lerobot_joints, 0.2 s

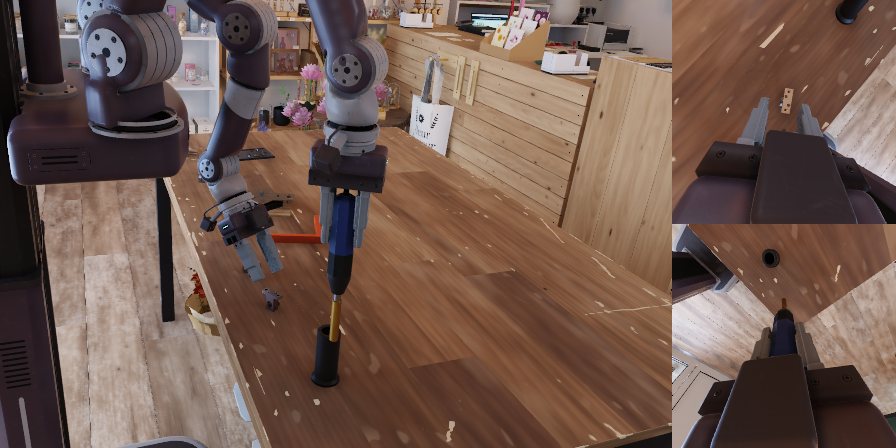R joints 42 13 30 111 1 26 -102, 300 -404 1071, 0 0 -100, 86 -50 0, 33. L joints -39 55 54 89 -15 -55 -8, 298 -58 836, 31 -50 -81, -85 -52 0, 43. Torso joints 857. Base. Camera -18 -1109 1426, 36 84 -40, 93 -37 7
{"right_j1.pos": 41.9, "right_j2.pos": 13.3, "right_j3.pos": 30.5, "right_j4.pos": 110.6, "right_j5.pos": 0.7, "right_j6.pos": 25.5, "right_j7.pos": -102.1, "right_grip.pos": 35, "left_j1.pos": -38.6, "left_j2.pos": 55.5, "left_j3.pos": 54.2, "left_j4.pos": 89.2, "left_j5.pos": -14.7, "left_j6.pos": -54.8, "left_j7.pos": -8.0, "left_grip.pos": 45, "t1.pos": 856.5, "forward.pos": 0.0, "left.pos": 0.0, "turn_left.pos": 0.0}

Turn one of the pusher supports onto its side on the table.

{"right_j1.pos": 41.9, "right_j2.pos": 13.0, "right_j3.pos": 30.5, "right_j4.pos": 110.8, "right_j5.pos": 0.6, "right_j6.pos": 25.4, "right_j7.pos": -102.0, "right_grip.pos": 24, "left_j1.pos": -39.2, "left_j2.pos": 57.8, "left_j3.pos": 54.0, "left_j4.pos": 87.3, "left_j5.pos": -14.1, "left_j6.pos": -54.4, "left_j7.pos": -7.9, "left_grip.pos": 45, "t1.pos": 856.7, "forward.pos": 0.0, "left.pos": -0.1, "turn_left.pos": 0.0}
